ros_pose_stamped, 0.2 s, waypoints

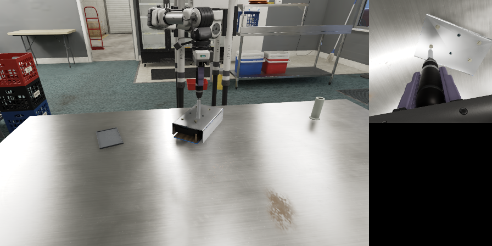R 768 -150 255, 0 0 -100, -100 4 0, 31. Base. Camera 1594 -305 520, -88 10 -47, 12 99 -1
pose: {position: {x: 0.7676, y: -0.1496, z: 0.2552}, orientation: {x: 0.693, y: -0.721, z: 0.000, w: 0.001}}
gripper: {position: 0.0306}
base: {forward: 0.0000, left: 0.0000, turn_left: 0.000}

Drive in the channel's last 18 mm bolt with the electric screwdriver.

pose: {position: {x: 0.7636, y: -0.1517, z: 0.2542}, orientation: {x: 0.693, y: -0.721, z: 0.009, w: -0.001}}
gripper: {position: 0.0011}
